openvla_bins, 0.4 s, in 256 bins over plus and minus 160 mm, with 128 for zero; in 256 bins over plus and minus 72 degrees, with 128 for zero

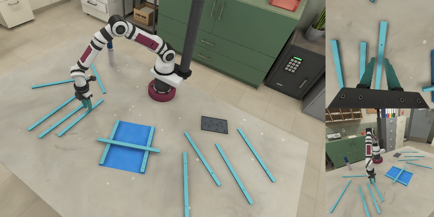R -407 -4 1113, -9 65 75, 84 46 -30, 27. Camera 902, 9 -65 -75

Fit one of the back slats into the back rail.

126 138 137 128 128 128 88
